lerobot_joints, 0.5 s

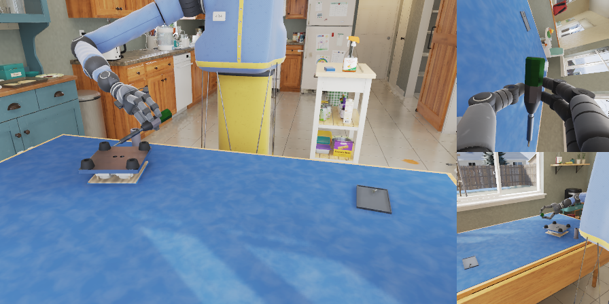R joints 52 52 -68 105 -25 7 79, 813 -63 221, 36 86 -37, 43 20 88, 25, tips 0 -24 176, 15 24 178, -15 23 177. Torso joints 777. Base. Camera 1710 475 522, -88 -28 -38, -30 95 0
{"j1.pos": 51.8, "j2.pos": 52.3, "j3.pos": -68.4, "j4.pos": 105.5, "j5.pos": -24.5, "j6.pos": 7.0, "j7.pos": 78.7, "grip.pos": 17, "thumb_x.pos": 0.0, "thumb_y.pos": -24.3, "thumb_z.pos": 175.9, "index_x.pos": 15.2, "index_y.pos": 23.6, "index_z.pos": 177.7, "middle_x.pos": -15.2, "middle_y.pos": 23.1, "middle_z.pos": 177.5, "t1.pos": 777.3, "forward.pos": 0.0, "left.pos": 0.0, "turn_left.pos": 0.0}

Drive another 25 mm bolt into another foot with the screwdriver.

{"j1.pos": 41.4, "j2.pos": 54.2, "j3.pos": -60.2, "j4.pos": 107.6, "j5.pos": -14.6, "j6.pos": 6.1, "j7.pos": 103.6, "grip.pos": 7, "thumb_x.pos": 0.0, "thumb_y.pos": 5.4, "thumb_z.pos": 162.8, "index_x.pos": 15.2, "index_y.pos": -0.4, "index_z.pos": 168.6, "middle_x.pos": -15.2, "middle_y.pos": 1.0, "middle_z.pos": 169.2, "t1.pos": 777.4, "forward.pos": 0.0, "left.pos": 0.1, "turn_left.pos": 0.0}
